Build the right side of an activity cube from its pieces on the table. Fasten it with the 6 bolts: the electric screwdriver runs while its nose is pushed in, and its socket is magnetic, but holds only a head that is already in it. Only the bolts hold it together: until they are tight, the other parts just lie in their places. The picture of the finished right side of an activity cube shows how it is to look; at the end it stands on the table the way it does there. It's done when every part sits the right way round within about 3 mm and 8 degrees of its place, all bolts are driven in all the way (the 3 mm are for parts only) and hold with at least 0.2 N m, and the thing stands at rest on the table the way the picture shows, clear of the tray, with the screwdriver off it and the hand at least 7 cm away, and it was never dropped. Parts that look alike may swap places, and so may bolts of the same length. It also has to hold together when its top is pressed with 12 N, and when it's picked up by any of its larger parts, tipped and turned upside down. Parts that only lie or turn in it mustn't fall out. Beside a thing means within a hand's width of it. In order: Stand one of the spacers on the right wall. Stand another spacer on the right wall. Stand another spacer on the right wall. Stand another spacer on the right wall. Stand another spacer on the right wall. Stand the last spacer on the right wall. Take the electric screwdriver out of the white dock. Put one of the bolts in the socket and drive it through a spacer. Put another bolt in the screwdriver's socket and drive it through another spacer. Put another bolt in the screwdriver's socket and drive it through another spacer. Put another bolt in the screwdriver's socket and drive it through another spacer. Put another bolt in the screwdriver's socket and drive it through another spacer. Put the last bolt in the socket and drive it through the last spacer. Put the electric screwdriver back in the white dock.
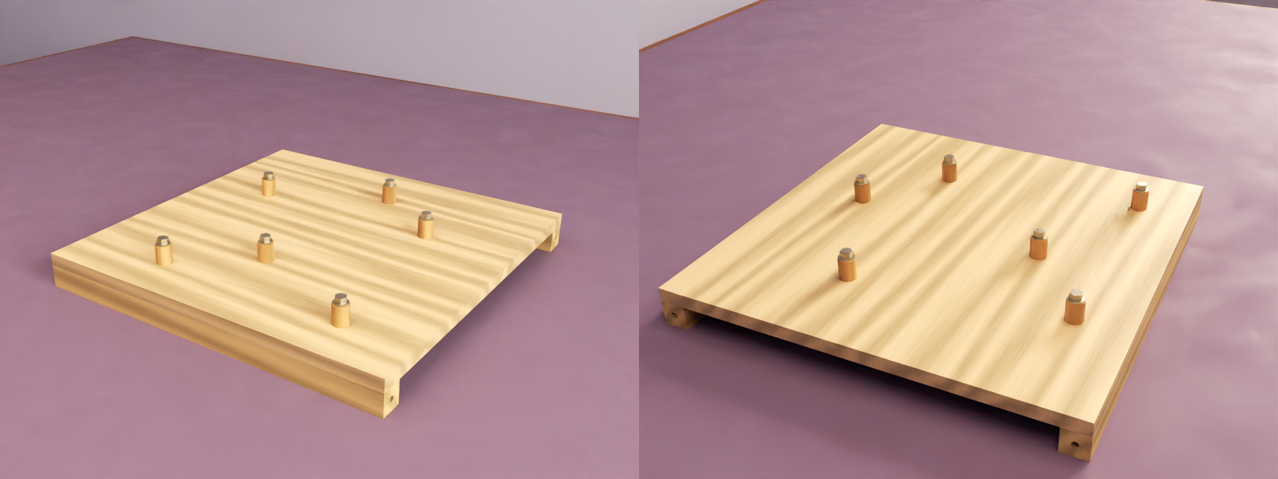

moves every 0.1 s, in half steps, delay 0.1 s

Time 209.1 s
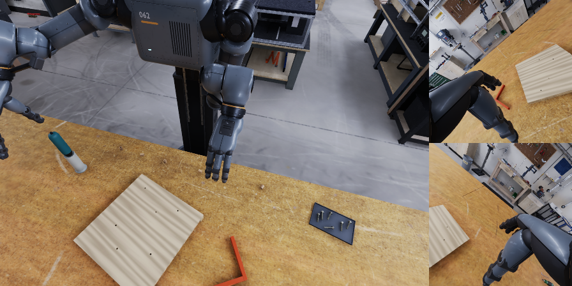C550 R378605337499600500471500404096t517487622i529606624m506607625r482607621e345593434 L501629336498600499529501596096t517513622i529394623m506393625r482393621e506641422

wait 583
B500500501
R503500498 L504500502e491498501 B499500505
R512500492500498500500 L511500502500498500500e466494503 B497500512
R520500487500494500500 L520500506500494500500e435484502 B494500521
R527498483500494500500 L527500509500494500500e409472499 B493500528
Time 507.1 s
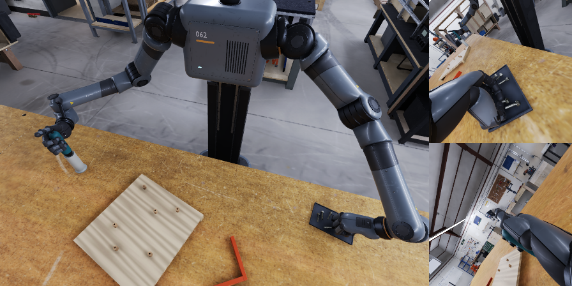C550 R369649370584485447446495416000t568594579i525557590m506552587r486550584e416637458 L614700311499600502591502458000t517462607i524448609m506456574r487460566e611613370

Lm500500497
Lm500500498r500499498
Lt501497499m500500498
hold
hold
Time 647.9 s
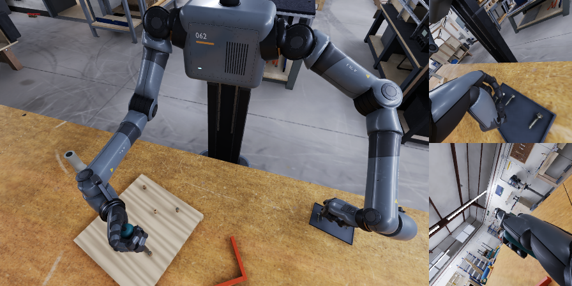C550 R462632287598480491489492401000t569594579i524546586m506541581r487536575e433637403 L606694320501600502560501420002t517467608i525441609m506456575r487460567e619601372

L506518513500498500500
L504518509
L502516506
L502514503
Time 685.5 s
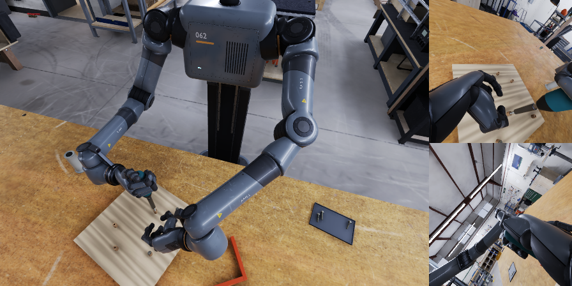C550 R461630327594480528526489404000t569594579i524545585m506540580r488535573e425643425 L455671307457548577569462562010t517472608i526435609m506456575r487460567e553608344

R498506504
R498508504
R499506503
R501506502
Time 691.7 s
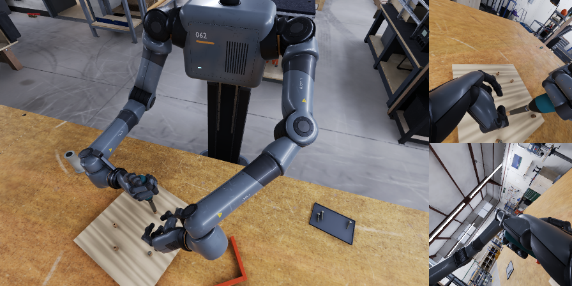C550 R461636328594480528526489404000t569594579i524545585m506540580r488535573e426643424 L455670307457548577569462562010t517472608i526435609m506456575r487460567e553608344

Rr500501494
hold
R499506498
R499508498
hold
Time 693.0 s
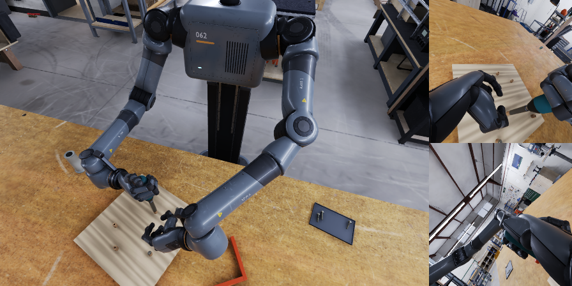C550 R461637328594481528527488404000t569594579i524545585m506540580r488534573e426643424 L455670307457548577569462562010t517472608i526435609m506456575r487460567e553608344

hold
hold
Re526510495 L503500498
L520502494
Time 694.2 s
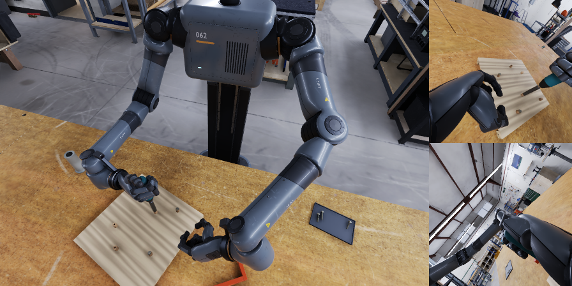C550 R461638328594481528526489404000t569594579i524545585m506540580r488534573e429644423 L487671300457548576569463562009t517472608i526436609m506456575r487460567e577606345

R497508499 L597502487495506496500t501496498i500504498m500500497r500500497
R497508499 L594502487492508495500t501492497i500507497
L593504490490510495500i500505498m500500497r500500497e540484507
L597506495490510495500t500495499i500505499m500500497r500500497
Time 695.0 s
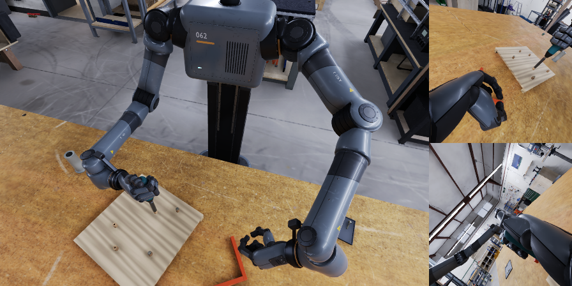C550 R461638328594481528526488404000t569594579i524545585m506540580r488534573e429644423 L530673297470562572574467559001t518466607i525441608m506457572r487460564e597602351

Ri500499495m500500494 L595510500484516494500t500501501
Ri500499495r500501494 L598514504482516495500
R498510501r500501494 L598516508480516494500t500499500i500501500
R498510501 L596514509480516494500
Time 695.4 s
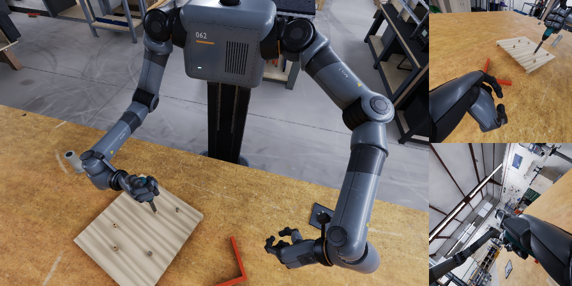C550 R461638328594481529527488404000t570594579i524544584m506539579r488533572e429644423 L552676297481573566579472554004t517468608i525439609m506456574r487460566e605599356

L596516509480518494500e533484522
L595516507478520495500t500499500
L596516509476520496500t500500499
L596514509476520499500t500498499i500502499
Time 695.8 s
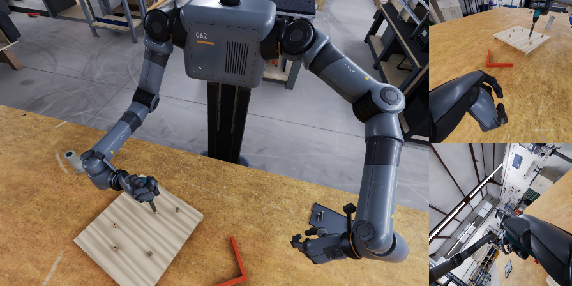C550 R461638328594481529527488404000t570593579i524544584m506539579r488533572e429645423 L573680299492583554585478547003t517467608i525440609m506456575r487460566e612596361

L595512510476520499500t501496498i500505498m500500497r500500497
L590514513473520499500t501494498i500505497
L587518517471522500500t499501501i500499501m500500501r500500501
L586518518472522501500t499503502e523490528
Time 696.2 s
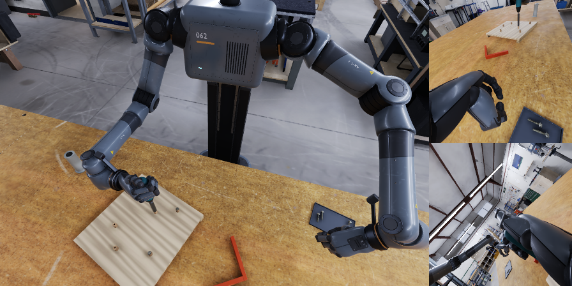C550 R461638328594481529527488404000t570593579i524544584m506539579r488533572e429645423 L594683301499593537592486538000t518463606i525445607m506456572r487460564e619594368

L585520517473522503500
R497510499 L581520514473522503500
L576520515473522506500i500499500
L570518519476520506500
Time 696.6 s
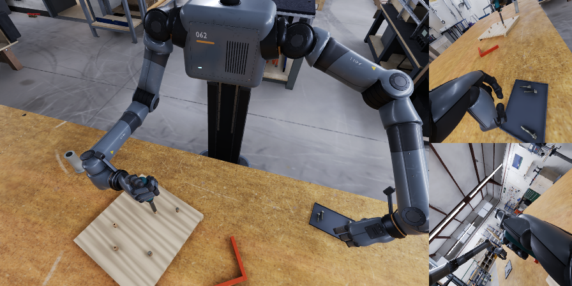C550 R461639328594481529527488404000t570593579i524544584m506539579r488533572e429644423 L613688304501599517597495524001t517467608i525441609m506456575r487460567e622595373

L561518520477518505500
L545518514483514504500
L527518509492508503500
L511512502
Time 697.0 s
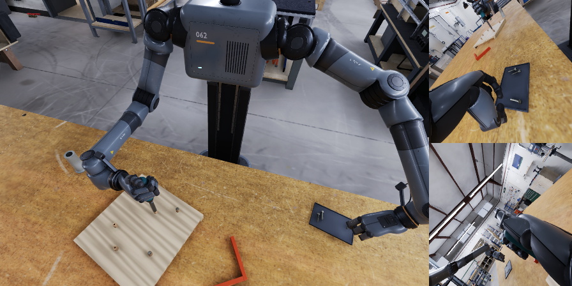C550 R461639328594481529527488404000t570593579i524544584m506539579r488533572e429644423 L624692307498600502599502513002t517467608i525441609m506456575r487460567e622598375

hold
L499500498
hold
hold
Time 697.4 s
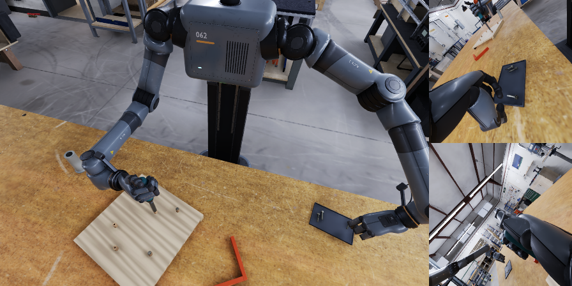C550 R461639328594481529527488404000t570593579i524544584m506539579r488533572e429644423 L626693308498600502599502512002t517467608i525441609m506456575r487460567e622599375

R499506498
R500502500
R498494501
R498488501
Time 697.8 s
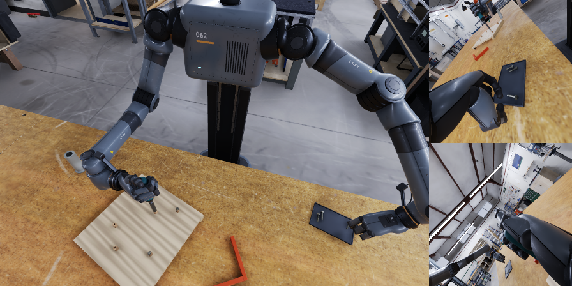C550 R461638328594481528527488404000t570593579i524544584m506539579r488533572e429644423 L626693307498600502599502512002t517467608i525441609m506456575r487460567e622599375

R498484501
R498474501i500499494
R501474502m500500494
R501478502r500502494
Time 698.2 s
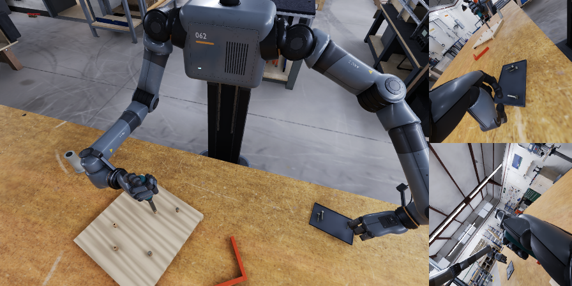C550 R461634328594480528526489404000t569594579i524543584m506539579r488533572e429644424 L625693307498600502599502512002t517467608i525441609m506456575r487460567e622599375

R500484500
R499490498
hold
hold
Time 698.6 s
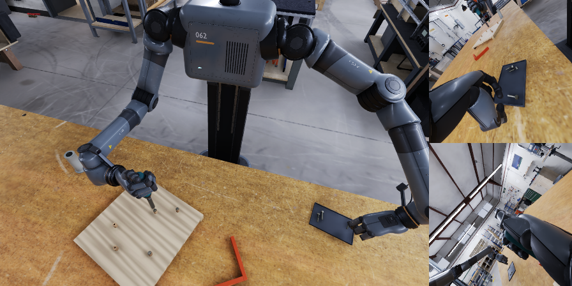C550 R461631327594480528526489404000t569594579i524543584m506539578r488533571e428644424 L625693307498600502599502512002t517467608i525441609m506456575r487460567e622599375

hold
hold
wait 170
L499500503500502500500
L494504509500506500500
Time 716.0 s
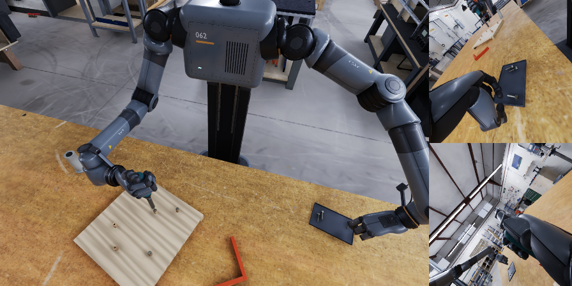C550 R461631327594480528526489404000t569594579i524543584m506539578r488533571e428644424 L625693307498600502599502512002t517467608i525441609m506456575r487460567e622599375

L488510515500510500500
L488512518500514500500
L488514518500518500500
L487514513500520500500
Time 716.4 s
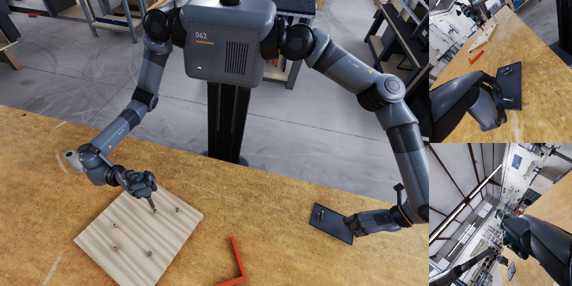C550 R461631328594480528526489404000t569594579i524543584m506539578r488533571e428644424 L623695311498600502600502501002t517467608i525441609m506456575r487460567e622600376

L489514509500518500500
L493516504
L495516503
L499512503
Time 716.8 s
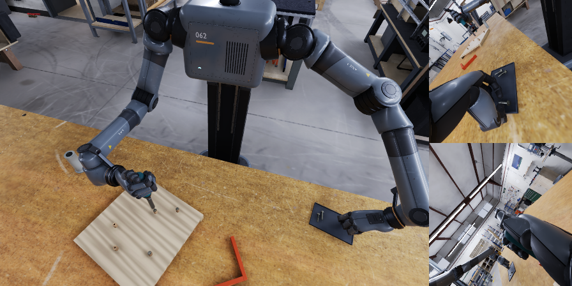C550 R461631327594480528526489404000t569594579i524543584m506539578r488533571e428644424 L621699312498600502600502493002t517467608i525441609m506456575r487460567e620602375

L501510502
L501508502
L501506502
Le498496494
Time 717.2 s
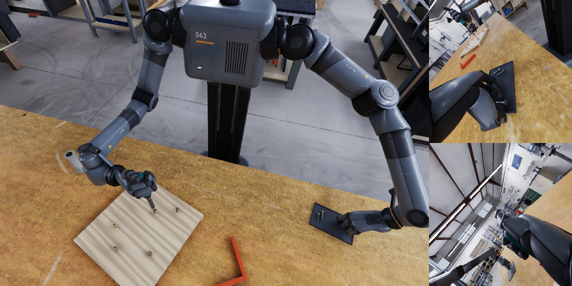C550 R461631328594480528526489404000t569594579i524543584m506539578r488533571e428644424 L621700312499600502600502494001t517466607i525441609m506456575r487460567e619603374

hold
hold
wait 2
Lt500496500i500505500
hold
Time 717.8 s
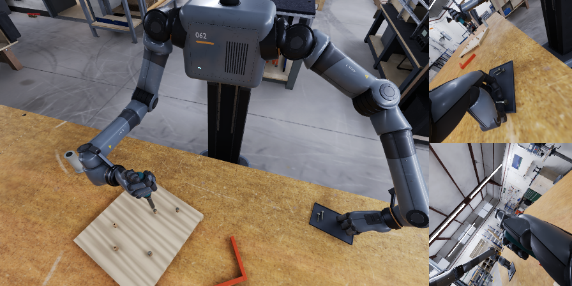C550 R461631328594480528526489404000t569594579i524543584m506539578r488533571e428644424 L621700312499600502600501494001t517466607i525441609m506456575r487460567e619602373

Li500505500
L500502500t500497501i500505500
Li500502500
Lt500500499i500502498
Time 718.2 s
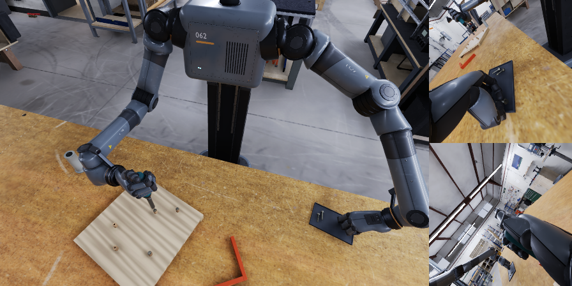C550 R461631328594480528526489404000t569594579i524543584m506539578r488533571e428644424 L621700312499600502600501494000t517462607i524447609m506456575r487460567e619603373

Lt501499498i500503497m500500498r500500498
Lt501497498i500505497m500500497r500500497
Li500504498m500500497
Li500504499m500500498r500499498
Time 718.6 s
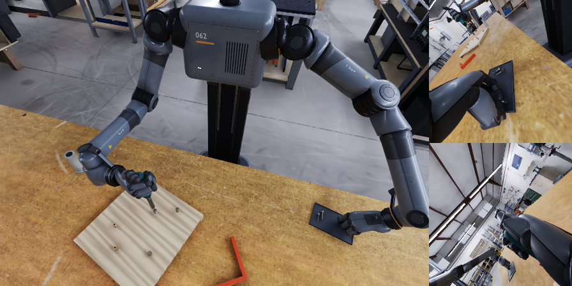C550 R461631327594480528526489404000t569594579i524543584m506539578r488533571e428644424 L621701312499600502600501494000t517462606i524447608m506456572r487460564e619603373

Lm500500498
hold
Lr500500499
hold
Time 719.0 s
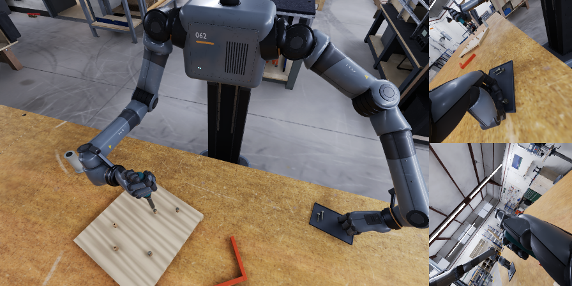C550 R461631328594480528526489404000t569594579i524543584m506539578r488533571e428644424 L621700312499600502600502494000t517462606i524448609m506456570r487459563e619603373

R503496501 L500498500
R511482495 L500486500
R520466490m500501494 L500472500t501496499
R527448490498502501500 L497470499507492496500i500504497m500500499
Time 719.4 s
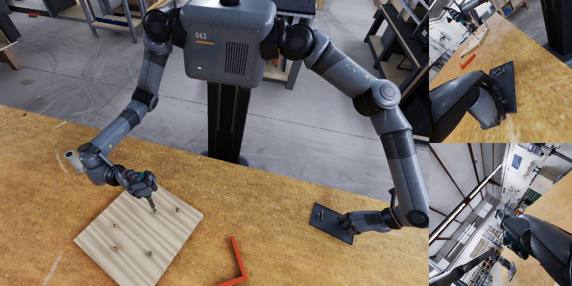C550 R462629327594480528526489404000t569594579i524543584m506539578r488533571e429644423 L621698312499600502600502493000t517462607i524448609m506456570r487459562e621600375

R532438491498504501500 L493476500515484493500t501495498i500505497r500500499
R539430487498510501500 L490480499520480490500t501494497m500500498r500500498
R541424483499514498500 L487484499521478489500i499506496
R543424482499516498500 L484486498520478487500m500500498
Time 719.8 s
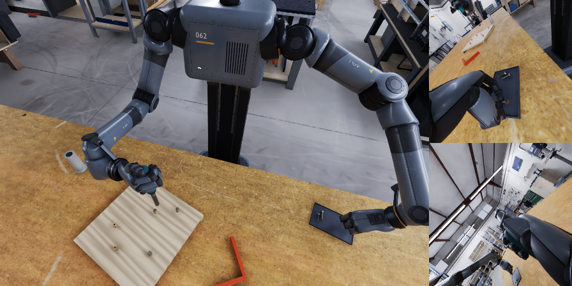C550 R470615323595480524522488403000t569594579i524543584m506539578r488533571e430645423 L620693312504599513600495505000t517461607i524448609m506456568r487459561e622596374

R545426481497518499500 L483488499521476484500t502497499i500503498m500500499
R542424480497520499500 L484488501520476483500m500500501r500500501
R539424479497518499500 L481490500517476482500m500500502
R534432483498514501500r500502494 L481492500515478483500
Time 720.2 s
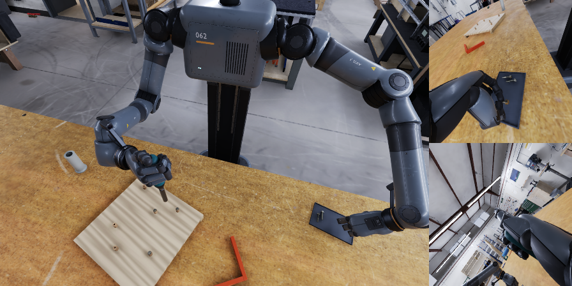C550 R479599318597479512509487401000t569594579i524543583m506539578r488533571e431645421 L616691313512595530596482521000t517461607i524448609m506456568r487459561e623593373

R526444485500512500500e490492485 L481492500514478481500i500504498r500500501
R521460491500508500500 L479492501513476480500m500500501
R518472495498506501500 L477492501511476481500
L477492501510476482500
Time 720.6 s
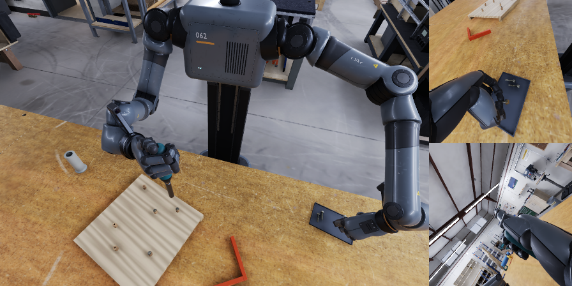C550 R485589315598479505502486401000t569594579i524543583m506539578r488533571e430643418 L612689313519589542587465535000t517461607i524448609m506456570r487459562e623590373

R503494501 L477492501508476483500
R500498500500500500500 L474492500509476485500
L470492498509474485500
L467492497507474486500
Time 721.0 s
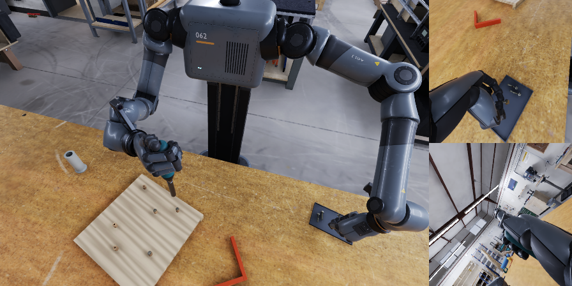C550 R486587315598478504501486401000t569594579i524543583m506539578r488533571e430643418 L607687313521583552574452547000t517461607i524448609m506456570r487459562e623588372

L465494501507472488500
L461492502506470491500e498488494
L457490504506470494500
L453490502506470498500
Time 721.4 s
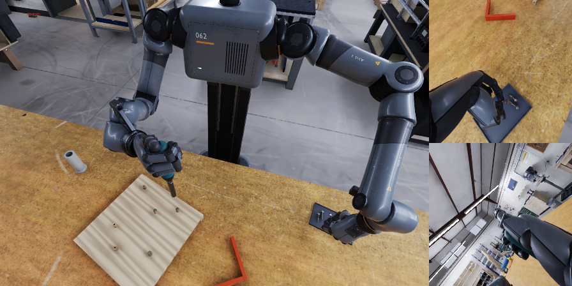C550 R486588315598478504501486401000t569594579i524543583m506539578r488533571e430644418 L598686314515578560559444558000t517461607i524448609m506456570r487459562e622586371

L450490499507470500500
L446490497508470505500
L442490499507470510500
L440490503507472515500
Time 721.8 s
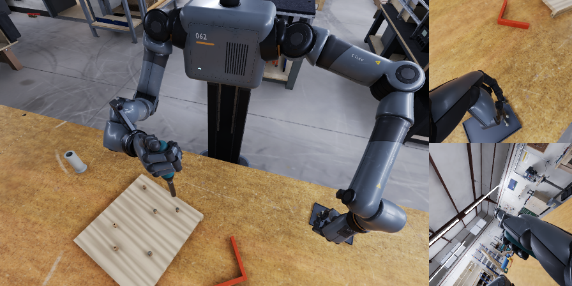C550 R485587315598478504501486401000t569594579i524543583m506539578r488533571e430644417 L587684313499575566545441567000t517461607i524448609m506456570r487459562e622587370

L440490503508472519500
L435490502510472522500
L432490501508474523500
L430492502509476525500
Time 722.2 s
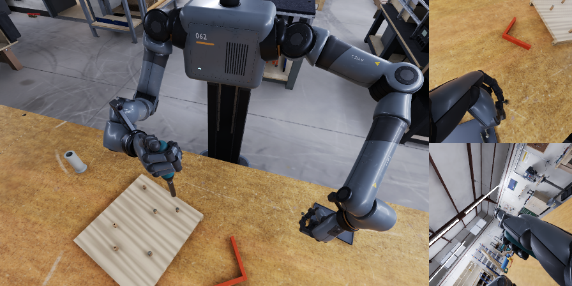C550 R486587315598478504501486401000t569594579i524543583m506539578r488533571e430644417 L572681314475569568539442572000t517461607i524448609m506456570r487459562e621588370

L430492502510478527500
L431492504509480528500
L428492503510482530500e493518497
L428494503510482530500
